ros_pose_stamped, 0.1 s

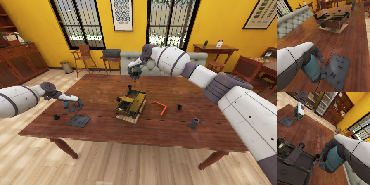R 918 33 286, 12 -3 -99, 43 90 3, 23, tips 21 31 152, 33 75 154, 9 73 154. L 725 517 70, -27 -8 -96, -63 77 12, 2, tips 24 -42 133, 27 -75 136, 9 -54 93. Base. Head 0 38. Camera 216 0 663, 79 0 -62, 0 -100 0
right_pose: {position: {x: 0.9180, y: 0.0333, z: 0.2861}, orientation: {x: 0.220, y: 0.974, z: 0.000, w: 0.061}}
right_gripper: {position: 0.0227}
right_thumb: {thumb_x: 0.0212, thumb_y: 0.0310, thumb_z: 0.1522}
right_index: {index_x: 0.0326, index_y: 0.0747, index_z: 0.1535}
right_middle: {middle_x: 0.0086, middle_y: 0.0734, middle_z: 0.1538}
left_pose: {position: {x: 0.7255, y: 0.5173, z: 0.0696}, orientation: {x: 0.340, y: -0.930, z: -0.010, w: 0.141}}
left_gripper: {position: 0.0019}
left_thumb: {thumb_x: 0.0244, thumb_y: -0.0421, thumb_z: 0.1333}
left_index: {index_x: 0.0269, index_y: -0.0747, index_z: 0.1355}
left_middle: {middle_x: 0.0089, middle_y: -0.0541, middle_z: 0.0930}
base: {forward: 0.0000, left: 0.0000, turn_left: 0.000}
head: {pan: 0.000, tilt: 0.664}

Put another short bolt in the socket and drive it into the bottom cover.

right_pose: {position: {x: 0.9288, y: 0.0133, z: 0.2641}, orientation: {x: 0.250, y: 0.967, z: -0.031, w: 0.046}}
right_gripper: {position: 0.0075}
right_thumb: {thumb_x: 0.0237, thumb_y: 0.0517, thumb_z: 0.1472}
right_index: {index_x: 0.0307, index_y: 0.0623, index_z: 0.1487}
right_middle: {middle_x: 0.0083, middle_y: 0.0673, middle_z: 0.1508}
left_pose: {position: {x: 0.7166, y: 0.5357, z: 0.0516}, orientation: {x: 0.302, y: -0.948, z: -0.019, w: 0.103}}
left_gripper: {position: 0.0017}
left_thumb: {thumb_x: 0.0244, thumb_y: -0.0427, thumb_z: 0.1333}
left_index: {index_x: 0.0268, index_y: -0.0741, index_z: 0.1355}
left_middle: {middle_x: 0.0089, middle_y: -0.0542, middle_z: 0.0923}
base: {forward: 0.0001, left: 0.0002, turn_left: 0.000}
head: {pan: -0.002, tilt: 0.666}
